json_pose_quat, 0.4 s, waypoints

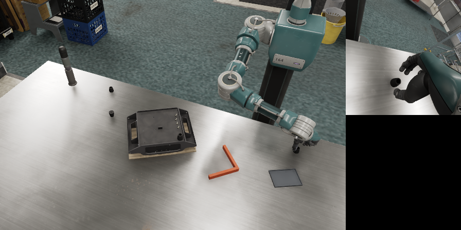R 401 159 45, 0 -1 -100, -86 51 0, 42, tips 15 18 125, 24 75 125, 6 75 125, -10 40 66, -22 39 60. Base. Camera 1332 -39 1010, -65 -27 -71, -39 92 1
{"arm": {"position": [0.401, 0.159, 0.045], "rotation": [0.004, 0.497, -0.868, 0.002], "gripper": 0.042, "thumb": [0.015, 0.018, 0.125], "index": [0.024, 0.075, 0.125], "middle": [0.006, 0.075, 0.125], "ring": [-0.010, 0.040, 0.066], "little": [-0.022, 0.039, 0.060]}, "base": [0.000, 0.000, 0.000]}

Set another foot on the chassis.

{"arm": {"position": [0.401, 0.155, 0.024]}}
